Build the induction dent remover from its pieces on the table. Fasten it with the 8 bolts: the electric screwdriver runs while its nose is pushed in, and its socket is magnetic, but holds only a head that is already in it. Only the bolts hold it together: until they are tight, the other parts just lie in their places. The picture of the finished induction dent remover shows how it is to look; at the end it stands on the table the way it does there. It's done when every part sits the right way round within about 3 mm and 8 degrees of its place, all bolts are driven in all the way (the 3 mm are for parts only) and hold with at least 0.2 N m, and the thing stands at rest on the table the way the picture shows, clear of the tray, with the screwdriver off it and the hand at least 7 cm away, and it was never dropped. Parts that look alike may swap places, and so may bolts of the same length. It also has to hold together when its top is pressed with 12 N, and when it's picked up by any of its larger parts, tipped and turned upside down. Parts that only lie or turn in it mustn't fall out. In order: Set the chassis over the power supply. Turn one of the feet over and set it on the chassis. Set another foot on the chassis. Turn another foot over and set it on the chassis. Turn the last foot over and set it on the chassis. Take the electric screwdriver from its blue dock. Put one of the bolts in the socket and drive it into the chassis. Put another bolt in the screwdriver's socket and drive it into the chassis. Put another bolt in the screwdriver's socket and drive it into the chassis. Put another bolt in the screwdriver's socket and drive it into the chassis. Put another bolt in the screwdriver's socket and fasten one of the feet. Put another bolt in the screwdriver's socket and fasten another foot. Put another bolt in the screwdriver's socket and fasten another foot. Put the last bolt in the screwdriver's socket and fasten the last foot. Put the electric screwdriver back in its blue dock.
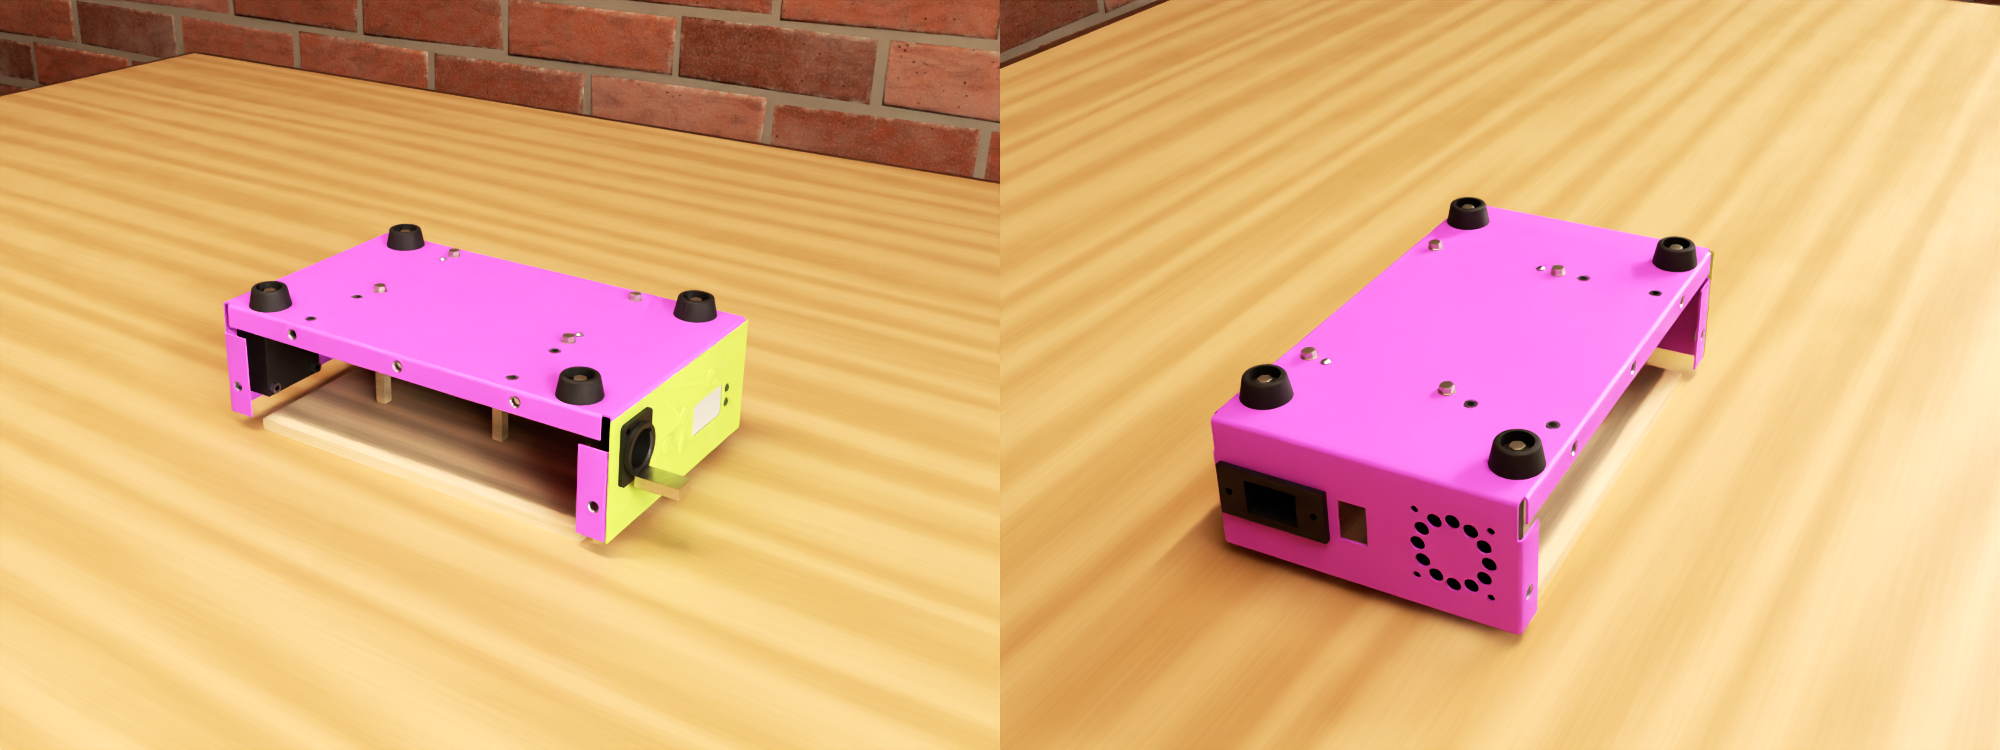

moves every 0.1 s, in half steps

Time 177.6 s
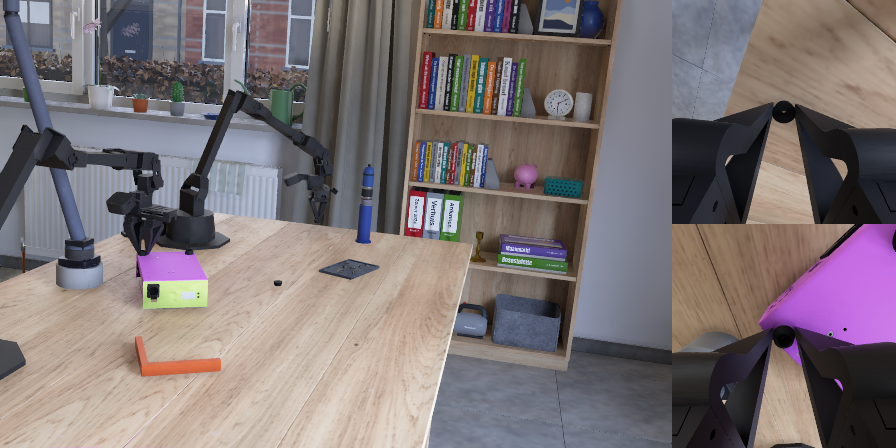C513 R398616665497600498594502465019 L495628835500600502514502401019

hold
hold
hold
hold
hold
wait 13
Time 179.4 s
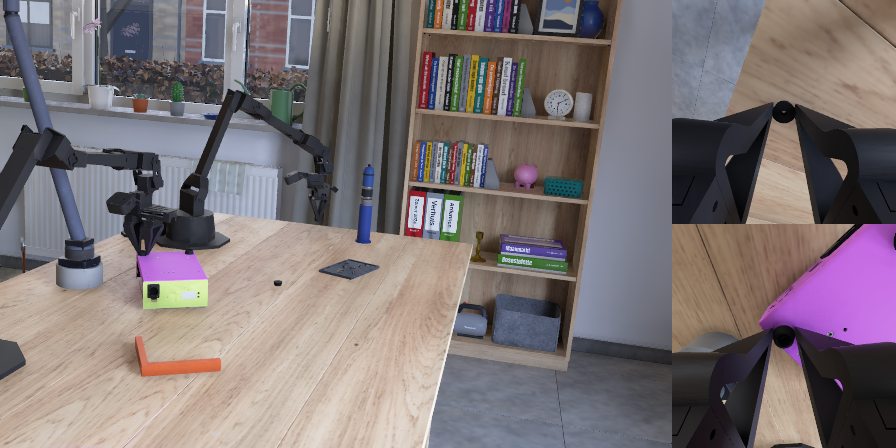C513 R398616665497600498594502465019 L495627835500600503514503401019

hold
hold
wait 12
R497484505504500499514 L510466508
R497484505504500499508 L507470496504502493500
L503472479505506495500
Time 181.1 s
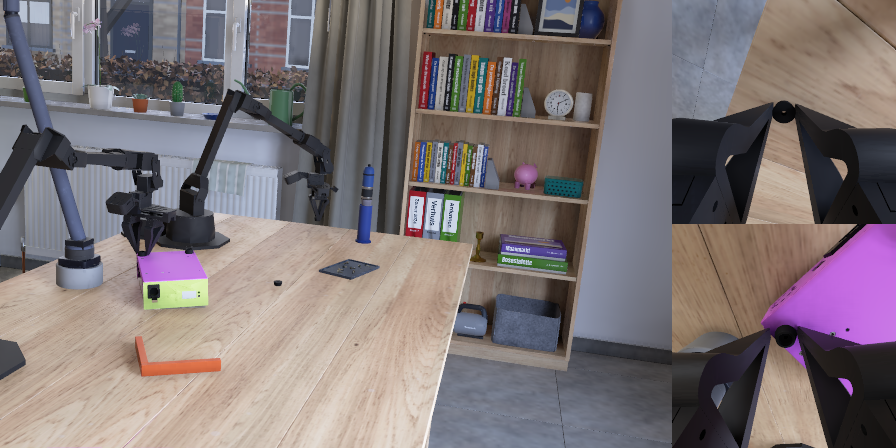C513 R397616665497600498594503466028 L495626835501600503514503401019

L499474453503510495500
R501482504 L495474429503516495500
R504464507508502498500 L486472404501520496500
R506444509509502496500 L480472386501526496500
R516432504511504495500 L473476369501530498500
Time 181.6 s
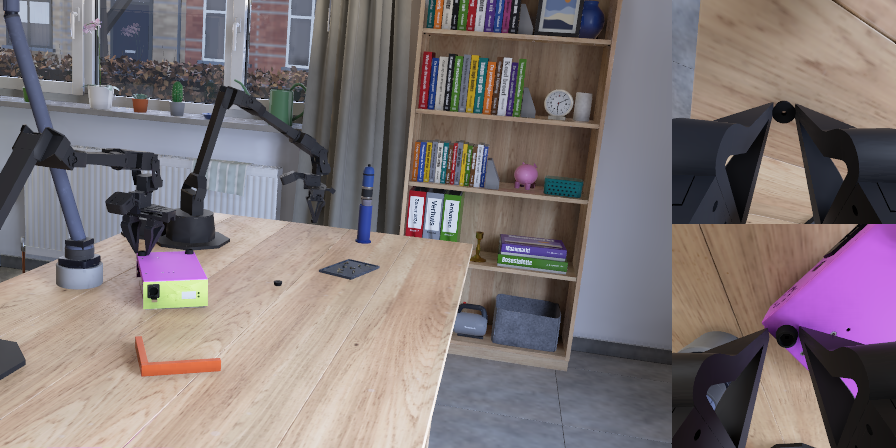C513 R397616665497600498594503466027 L492626821500600502505502400019

R528424497511506495500 L471480359501536498500
R543420481509510496500 L474484354501540498500
R562416466507516496500 L478486353500542498500
R580416449507522496500 L486490353497544497500
R593418436509526494500 L494494351491544498500
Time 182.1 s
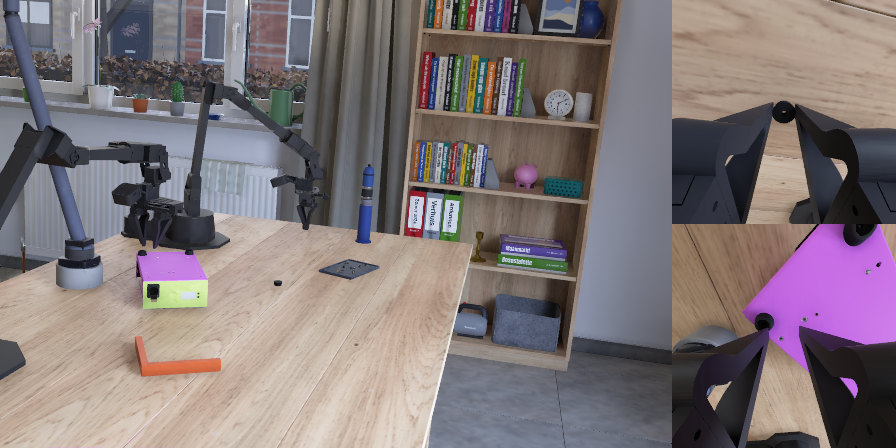C513 R404610660496600497592502460027 L486625793499600501479501402019

R604420421511530493500 L500500350485544498500
R606428405509532494500 L501504347477540500500
R606436397507534494500 L496502344469534499500
R603440392507534494500 L491496341463530499500
R596444388507534494500 L487492342459526500500
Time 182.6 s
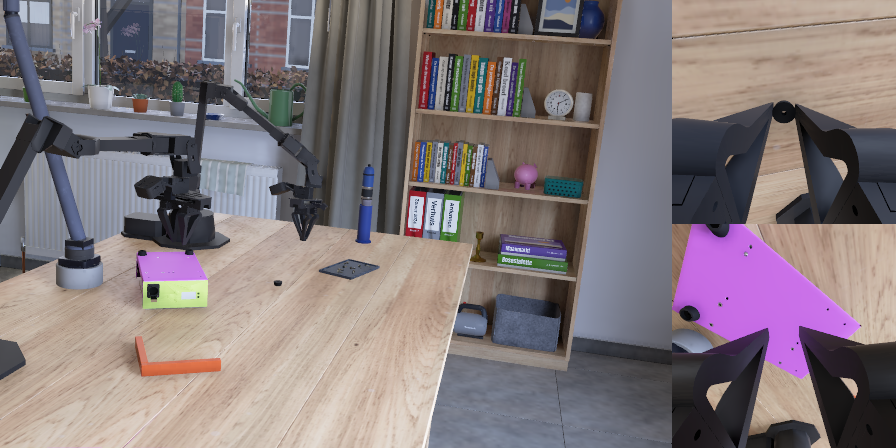C513 R424603643497600499582502443027 L486627763497599486454486413019

R588444383506534492500 L483484341457524500500
R581446379506536492500 L479476340455522501500
R576450374504536493500 L472470340453522501500
R568454368504536493500 L467464341453522501500
R563456363504536493500 L461460345452520499500
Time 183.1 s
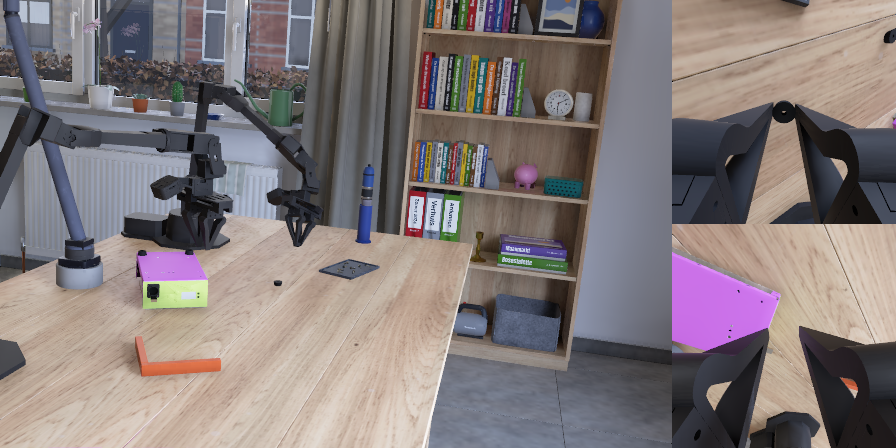C513 R440599620498600499567501426027 L482623732492591458441462429019

R554458361504536493500 L456456348451520500500
R545462359504538493500 L451452352451520502500
R533466358504538493500 L446446357449518502500
R524472358502538493500 L442442360449518502500
R515478354502538493500 L442432360447518501500
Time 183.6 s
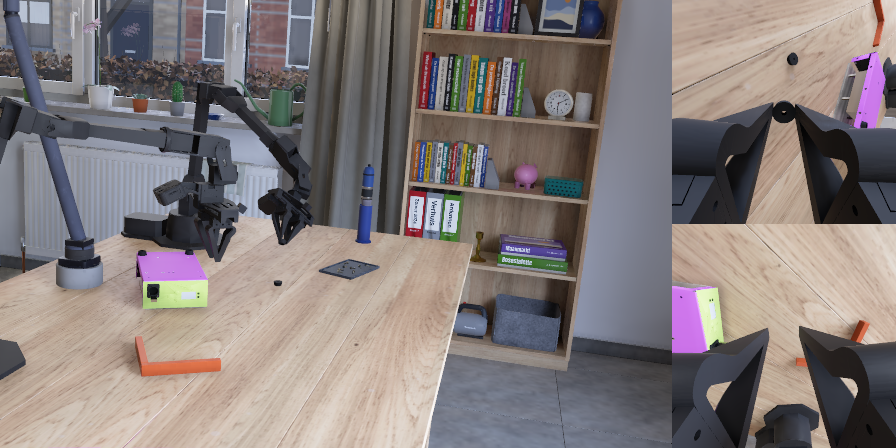C513 R448597592498600500547501412027 L473615704484573433432442454019

R509484354502538493500 L447424361447516501500
R501488354502538493500 L449420360447514501500
R494490361502538493500 L454418359445514501500
R488492377500534494500 L462414357444512499500
R483492399500528494500 L470414355444510499500
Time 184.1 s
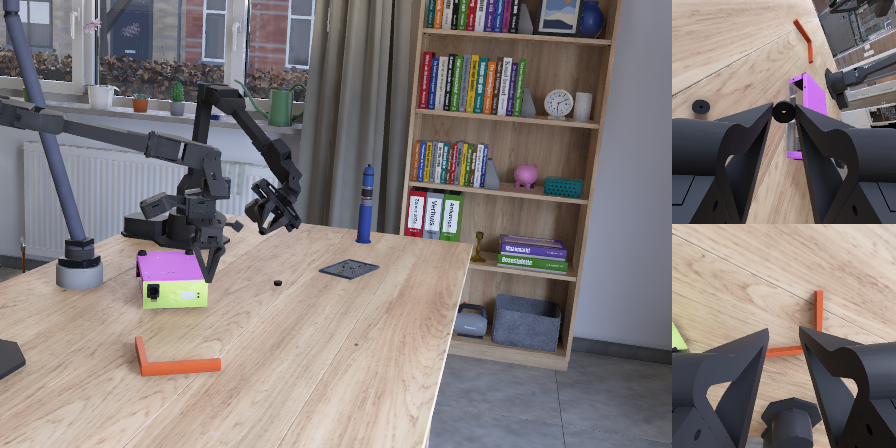C513 R449599565498600500523500403027 L462603678474546415430431484019

R484490428500520494500 L480414354444506499500
R487488450500514494500 L487414355446504497500
R493484471 L495416357448502497500
L500420360450500496500
L503430373456498497500
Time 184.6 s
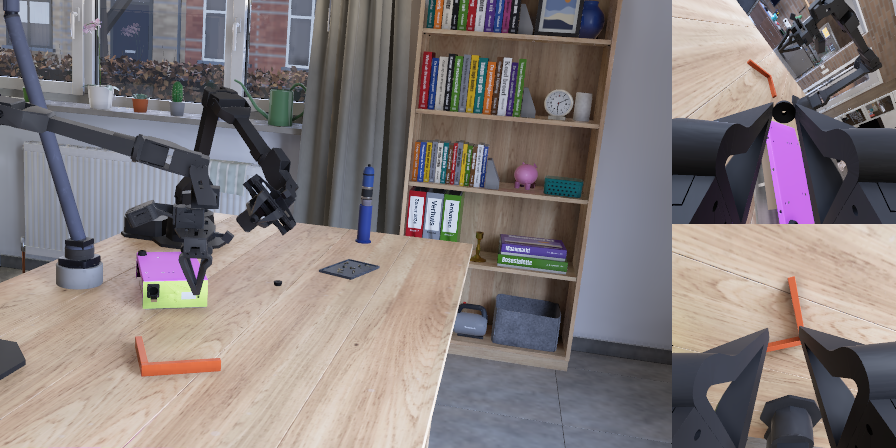C513 R446601554498600499514500401027 L459590651472517406429431509019

L505438389462496497500
L506448416470496497500
L507456438479496497500
L507464463484498496500
hold
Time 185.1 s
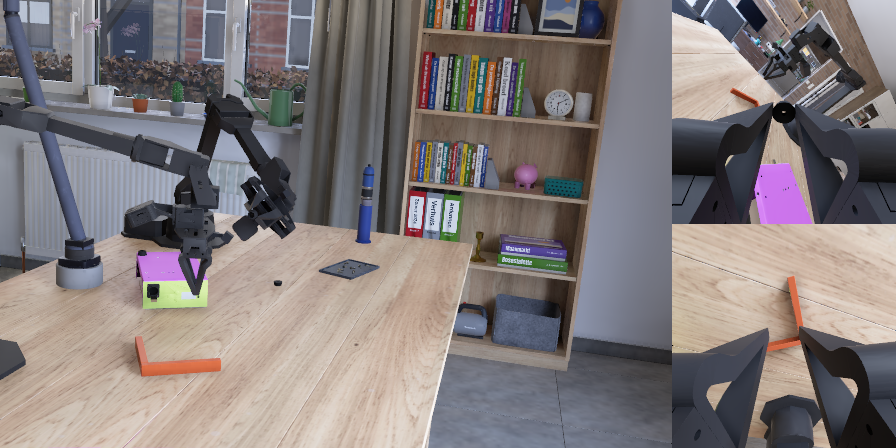C513 R446601554498600499514500401027 L460585635474501404428433519019

hold
hold
L500474494493500498500
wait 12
R501486506503502495505
R499496521508502498500
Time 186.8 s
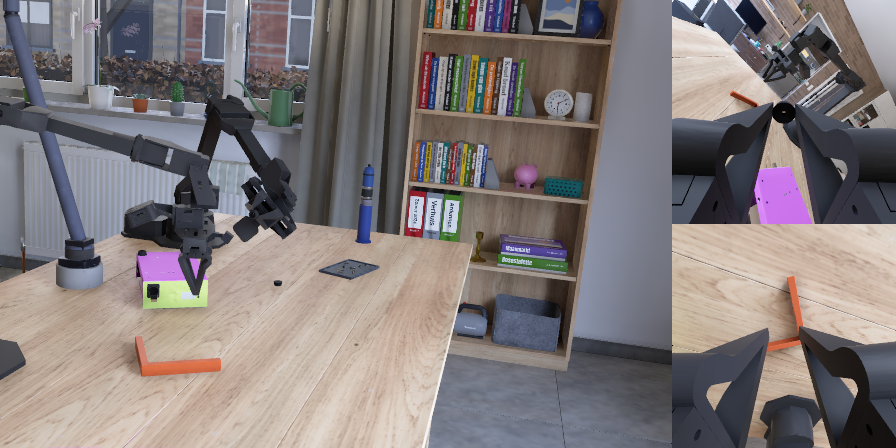C513 R446601554498600500514500401027 L460585634474501403428434519019

R497504544517504502503
R493510570528506505500
R488514600542508510500
R484516626555512513500
R482508645564518517500
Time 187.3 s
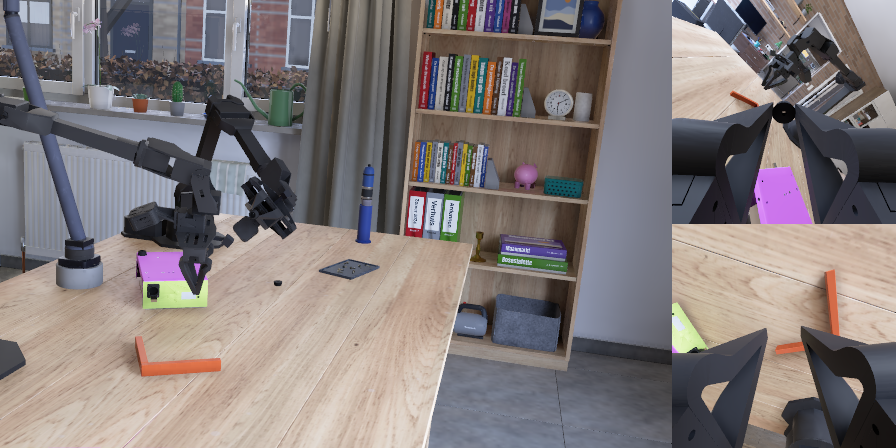C513 R444603567493598519509520402030 L460585634474501403428434519019

R486496658571522521500
R491482661574526525505
R497468660577530526500
R503456652577534528497
R511446642578536530500
